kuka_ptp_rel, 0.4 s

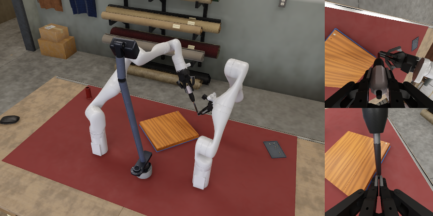R joints -11 38 -3 108 -55 52 124, 515 -191 894, 8 67 -74, 96 -24 -12, 2. L joints 33 45 17 53 -43 85 -19, 552 -86 1036, -18 -47 -86, 9 -88 46, 29. Camera -997 -499 2074, 74 29 -60, 37 -93 1

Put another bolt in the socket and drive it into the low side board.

R: PTP_REL {A1 0.45, A2 -0.55, A3 0.12, A4 0.32, A5 -0.30, A6 -0.88, A7 1.73}
R: GRIP(0.0)
L: PTP_REL {A1 0.11, A2 -0.12, A3 0.08, A4 0.27, A5 0.05, A6 -0.19, A7 -0.10}
L: GRIP(14.9)
